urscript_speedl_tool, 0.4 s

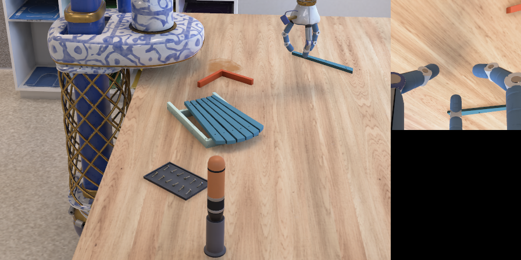R 337 766 1924, -1 100 0, -14 0 99, 54, tips 0 -35 146, 30 18 146, -30 17 146. Base. Camera 903, 0 48 88, 100 0 0

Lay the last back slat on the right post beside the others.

speedl(in_tool([-0.132, 0.187, -0.003, -0.02, -0.01, -0.17]), a=5)
rq_move(158)
set_thumb([0.000, 0.000, 0.000])
set_index([0.000, 0.000, 0.000])
set_middle([0.000, 0.000, 0.000])
set_base([0.000, 0.000, 0.000])
